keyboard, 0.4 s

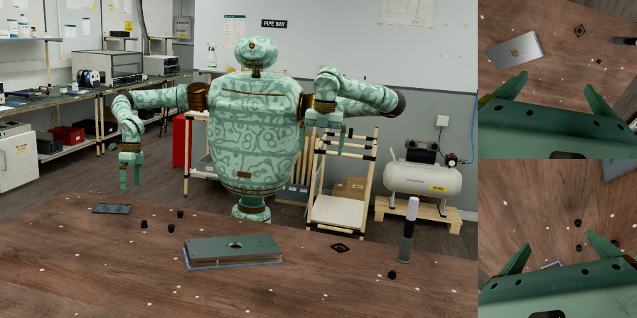R -366 573 1509, 1 98 -20, 20 20 96, 110. L 276 354 1335, 0 100 0, 95 0 -30, 110. Base. Camera 1515, 2 29 96, 100 -5 0

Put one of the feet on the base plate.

R> a11 f8 w44 i9 e4
